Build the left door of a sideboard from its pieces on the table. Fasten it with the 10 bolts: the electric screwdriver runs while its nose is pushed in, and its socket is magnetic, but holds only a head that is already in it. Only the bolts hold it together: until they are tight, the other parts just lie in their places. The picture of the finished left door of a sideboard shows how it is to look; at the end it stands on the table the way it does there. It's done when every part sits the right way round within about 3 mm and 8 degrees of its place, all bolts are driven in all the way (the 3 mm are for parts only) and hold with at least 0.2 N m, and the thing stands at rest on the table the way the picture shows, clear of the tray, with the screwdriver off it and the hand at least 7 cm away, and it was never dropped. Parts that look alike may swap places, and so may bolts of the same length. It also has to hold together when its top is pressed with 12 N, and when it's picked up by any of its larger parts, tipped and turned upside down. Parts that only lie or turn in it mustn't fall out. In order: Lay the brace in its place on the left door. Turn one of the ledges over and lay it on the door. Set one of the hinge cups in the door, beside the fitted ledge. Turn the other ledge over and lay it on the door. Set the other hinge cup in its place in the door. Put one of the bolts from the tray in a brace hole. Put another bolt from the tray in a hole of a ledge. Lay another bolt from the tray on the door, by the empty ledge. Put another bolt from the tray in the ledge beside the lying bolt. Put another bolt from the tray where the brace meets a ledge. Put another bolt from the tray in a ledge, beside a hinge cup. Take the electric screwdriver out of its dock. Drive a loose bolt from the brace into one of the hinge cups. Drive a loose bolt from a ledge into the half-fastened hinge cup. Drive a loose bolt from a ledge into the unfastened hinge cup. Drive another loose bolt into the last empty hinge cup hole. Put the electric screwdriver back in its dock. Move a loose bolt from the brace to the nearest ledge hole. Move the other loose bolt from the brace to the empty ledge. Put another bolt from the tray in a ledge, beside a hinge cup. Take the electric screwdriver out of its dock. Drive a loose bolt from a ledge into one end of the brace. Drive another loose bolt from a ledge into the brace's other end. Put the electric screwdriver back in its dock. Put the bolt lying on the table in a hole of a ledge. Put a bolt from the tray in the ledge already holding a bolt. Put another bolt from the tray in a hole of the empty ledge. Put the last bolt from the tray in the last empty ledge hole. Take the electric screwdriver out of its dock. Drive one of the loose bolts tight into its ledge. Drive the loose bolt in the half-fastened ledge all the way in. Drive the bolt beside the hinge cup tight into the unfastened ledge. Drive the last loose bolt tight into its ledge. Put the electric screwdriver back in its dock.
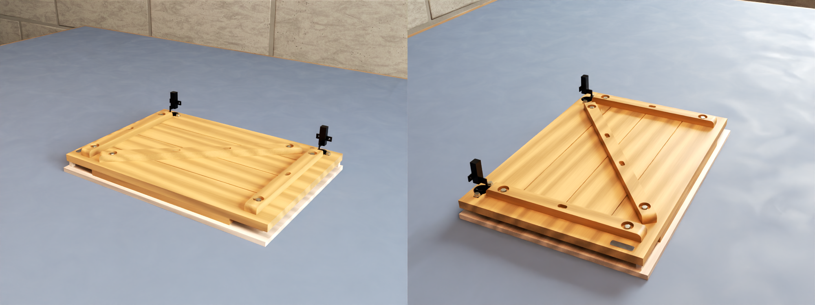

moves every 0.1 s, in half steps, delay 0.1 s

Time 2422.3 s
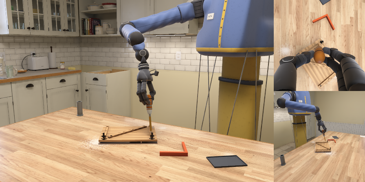C511 R516574580512594469442481421018t500475675i515518677m485513676e486471710

hold
hold
hold
hold
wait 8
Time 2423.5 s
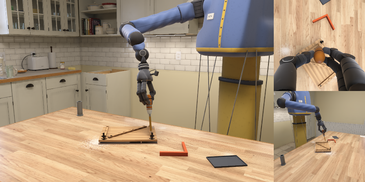C511 R516574580512594469442481421018t500475675i515518677m485513676e486471710

hold
hold
hold
hold
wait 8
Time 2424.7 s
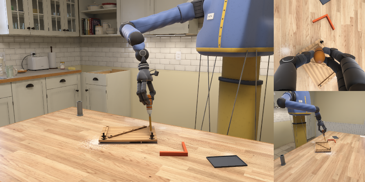C511 R516574580512594469442481421018t500475675i515518677m485513676e486471710

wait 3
R504500501
R506504499
R507506498
R507506498
R505506497
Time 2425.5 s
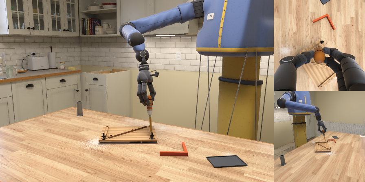C511 R517575580512594469442481421018t500475675i515518677m485513676e486472709

R504504495
R502502497
R504500498
R504500498
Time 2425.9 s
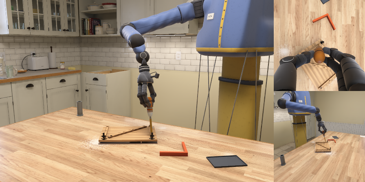C511 R517577579512594469442481421018t500475675i515518677m485513676e487473709

R504500498
R503500500
R503496500
hold
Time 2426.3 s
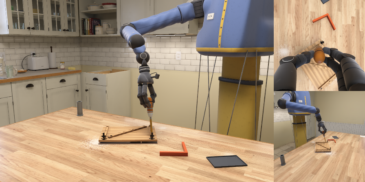C511 R517578579512594469442481421018t500475675i515518677m485513676e487474709

hold
hold
hold
hold
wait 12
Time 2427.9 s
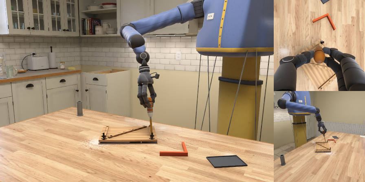C511 R517578579512594469442481421018t500475675i515518677m485513676e487473709

hold
hold
hold
hold
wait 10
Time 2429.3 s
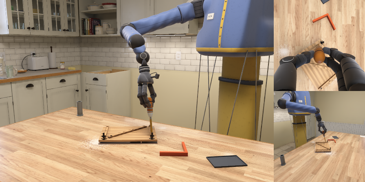C511 R517578579512594469442481421018t500475675i515518677m485513676e487473709

hold
hold
hold
hold
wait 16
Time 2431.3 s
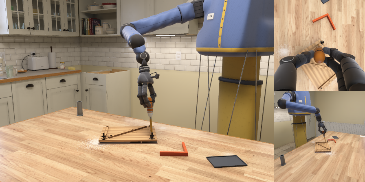C511 R517578579512594469442481421018t500475675i515518677m485513676e487473709

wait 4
R502496501
hold
R503496502
R503496502
R500498503
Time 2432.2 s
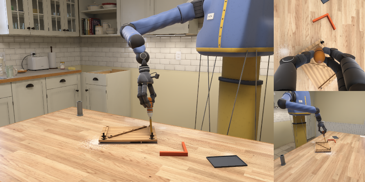C511 R517578579512594469442481421018t500475675i515518677m485513676e487473709

hold
R502498501
R503496502
R503496502
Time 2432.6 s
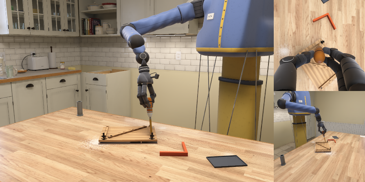C511 R517578580512594469442481421018t500475675i515518677m485513676e487474710

R502496501
R500498503
hold
R504496498503500500500
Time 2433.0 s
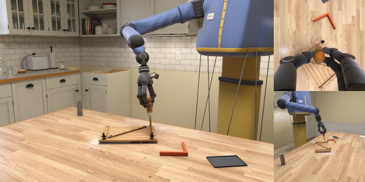C511 R516578580512594469442481421018t500475675i515518677m485513676e487474710

R505496494504500501500
R506494489506500502500
R506494489509500502500
R504496488509500502500
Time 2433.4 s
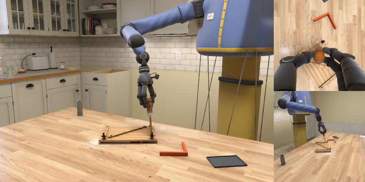C511 R517578579511595471442483420018t500475675i515518676m485513676e487473707

R504496488508500503500
R507496488506500502500
R507496488507500501500
R506494489509500502500
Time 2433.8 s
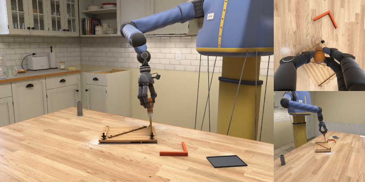C511 R517578577510597476442487420018t500475675i515518676m485513676e488472700

R507494488508500503500
R506496489506500502500
R504496488506500502500
R506496487508500503500
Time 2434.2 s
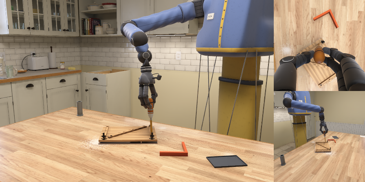C511 R518578575509598482442490419018t500475675i515518676m485513676e489470693

R507498488509500502500
R507496488507500501500
R504496488506500502500
R504496488506500502500
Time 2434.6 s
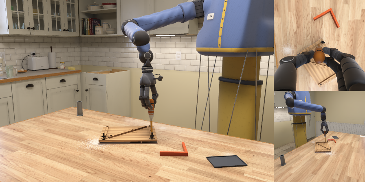C511 R519578572508599487442494419018t500475675i515518676m485513676e491469686

R507498488506498502500
R506498487508500503500
R506498489506500502500
R505500494504500501500
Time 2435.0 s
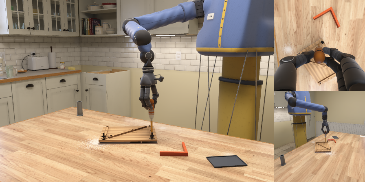C511 R519578569507599492443497418018t500475675i515518677m485513676e494467679

hold
hold
R503502500
hold
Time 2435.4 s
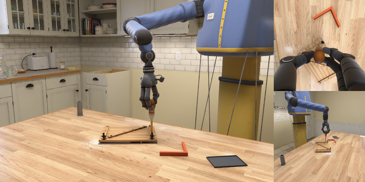C511 R519578569506600494443499418018t500475675i515518676m485513676e494467676

R503496500
hold
hold
hold
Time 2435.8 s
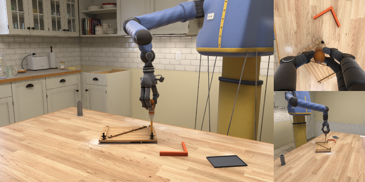C511 R519578569506600494443499418018t500475675i515518676m485513676e494467676

hold
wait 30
R504500498e501490493
R506502499e499482492
R504504501e499484492
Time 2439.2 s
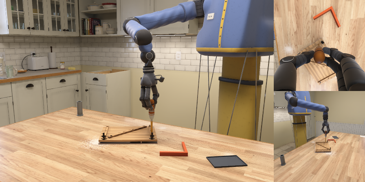C511 R519578569506600494443499418018t500475675i515518676m485513676e494466676

hold
R502504501
hold
R502504501
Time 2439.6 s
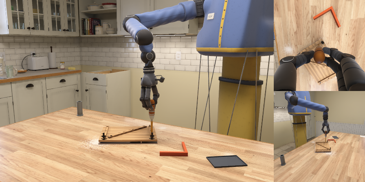C511 R519578569506600494443498418018t500475675i515518676m485513676e494463675

hold
hold
hold
hold
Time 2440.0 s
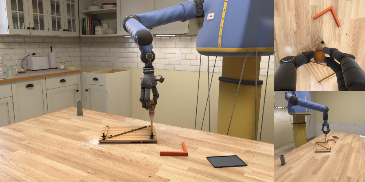C511 R519579569506600494443498418018t500475675i515518676m485513676e494463675

hold
hold
hold
R503502500
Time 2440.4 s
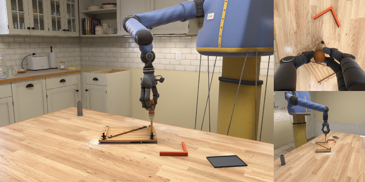C511 R519579569506600494443498418018t500475675i515518676m485513676e494463675

hold
R503504500
hold
R504504501
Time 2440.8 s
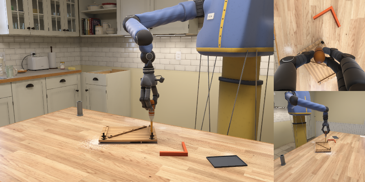C511 R519579569506600494443498418018t500475675i515518676m485513676e494463675

hold
R502504501
R502504501
hold
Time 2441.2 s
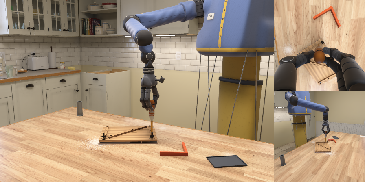C511 R519579569506600494443498418018t500475675i515518676m485513676e494464675

R504504501
hold
hold
hold
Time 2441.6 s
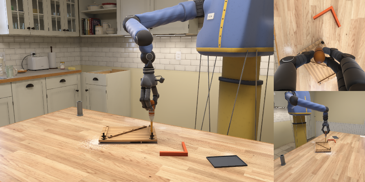C511 R519579569506600494443499418018t500475675i515518676m485513676e494464675

hold
hold
hold
R502504501
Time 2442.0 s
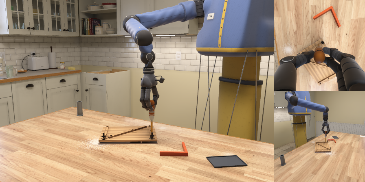C511 R519579569506600494443498418018t500475675i515518676m485513676e494464675

hold
hold
R503502500
hold
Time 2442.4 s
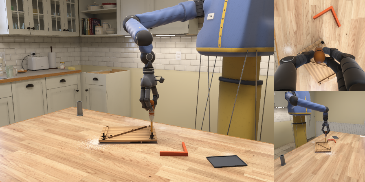C511 R519579569506600494443498418018t500475675i515518676m485513676e494464675

hold
R503504500
hold
hold
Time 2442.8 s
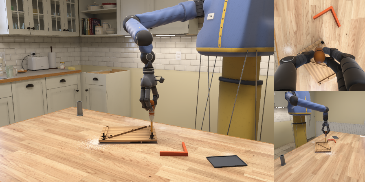C511 R519579569506600494443499418018t500475675i515518676m485513676e494464675

R503504502
R503506502
hold
R503504500
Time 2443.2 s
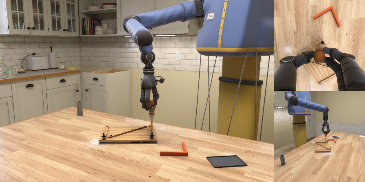C511 R519579569506600494443499418018t500475675i515518676m485513676e494464675

hold
hold
hold
hold
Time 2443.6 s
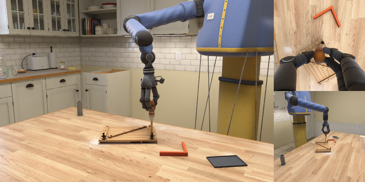C511 R519580568506600494443499418018t500475675i515518676m485513676e494464675

hold
R502504501
hold
hold
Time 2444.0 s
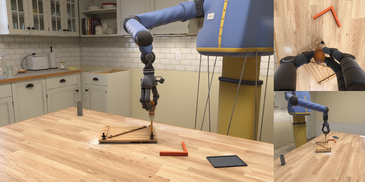C511 R519580569506600494443499418018t500475675i515518676m485513676e494464675

hold
hold
hold
hold
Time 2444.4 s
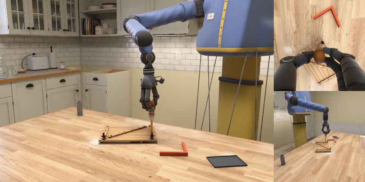C511 R519580569506600494443499418018t500475675i515518676m485513676e494464675

hold
hold
hold
hold
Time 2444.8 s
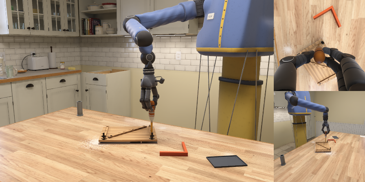C511 R519580569506600494443499418018t500475675i515518676m485513676e494464675

hold
hold
hold
hold
hold
hold
hold
hold
hold
hold
hold
hold
hold
hold
hold
hold
hold
Ri500477490
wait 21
R502502501500498500500
R502500501500490500500
R502498501500486500500e501492493
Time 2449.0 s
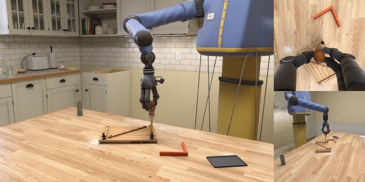C511 R519580569506600494443499418018t500475675i515519676m485513676e494464675

R503498500500486500500
R504496498500486500500
R503496500
R503494500500500500500
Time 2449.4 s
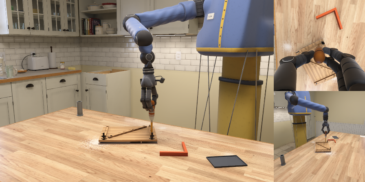C511 R519579569507600494452499412018t500475675i515519677m485513676e494462674

R502492501500506500500
R502492501500512500500
R503492500500516500500
R504492498500514500500
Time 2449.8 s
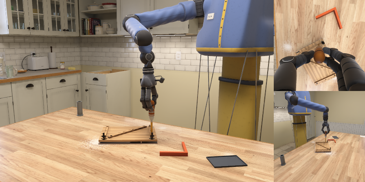C511 R519579569507600494450499413018t500475675i515519677m485513676e494462675

R505494497500504500500
R505496497502494501500
R504498498502490501500
R503498502500490500500
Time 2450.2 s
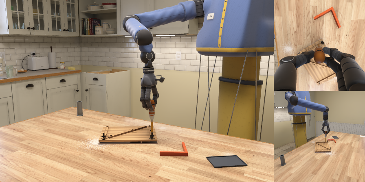C511 R519578568507600494446499416018t500475675i515519677m485513676e494463674

R502496504500498500500
R502494501500504500500
R501496498500506500500
R501496498500506500500
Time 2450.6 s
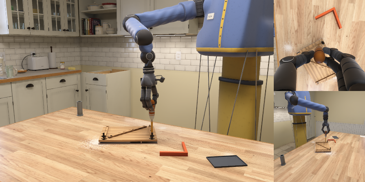C511 R519578569507600494448499415018t500475675i515519677m485513676e494462675

hold
hold
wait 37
R503492500
R503480500
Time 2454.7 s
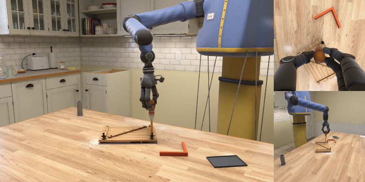C511 R519578568507600494445499416018t500475675i515519677m485513676e494463675

R502472501e497480498
R498470503e494468498
R495474503
R499484502
